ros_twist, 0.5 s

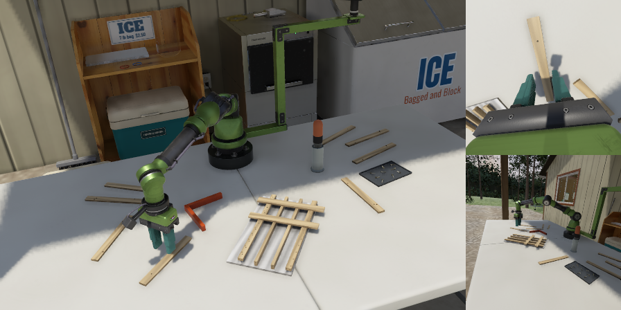R 479 -320 816, 0 0 -100, -73 -68 0, 35. Camera 1477 -346 1622, -85 20 -49, 27 96 -8

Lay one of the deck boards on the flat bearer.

twist: {linear: {x: -0.005, y: -0.001, z: -0.069}, angular: {x: 0.00, y: 0.00, z: 0.00}}
gripper: {position: 0.036}
